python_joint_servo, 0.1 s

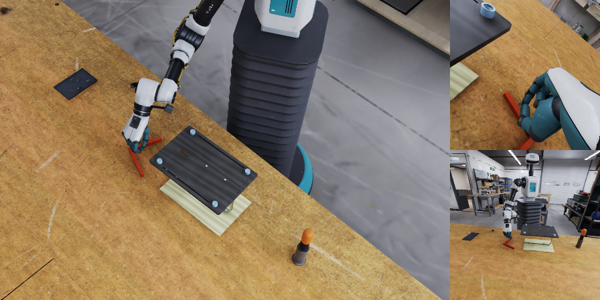R joints 2 26 94 19 -57 24, 472 -390 93, 7 13 -99, 95 -30 3, 0, tips 17 39 106, 19 52 108, 6 43 69, -10 41 61, -22 40 55. Torso joints 436. Base. Camera 1526 87 1703, -57 -10 -81, -23 97 5
arm.servo_j([0.037, 0.455, 1.643, 0.325, -1.002, 0.418])
arm.gripper.move(0.000)
arm.move_thumb(0.017, 0.039, 0.106)
arm.move_index(0.019, 0.052, 0.108)
arm.move_middle(0.006, 0.043, 0.069)
arm.move_ring(-0.010, 0.041, 0.061)
arm.move_little(-0.022, 0.040, 0.055)
torso.move(0.436)
base.move(0.000, 0.000, 0.000)

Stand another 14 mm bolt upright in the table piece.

arm.servo_j([0.038, 0.450, 1.647, 0.319, -1.005, 0.419])
arm.move_thumb(0.017, 0.041, 0.105)
arm.move_index(0.019, 0.049, 0.107)
arm.move_middle(0.006, 0.043, 0.068)
arm.move_ring(-0.011, 0.041, 0.060)
arm.move_little(-0.021, 0.040, 0.055)
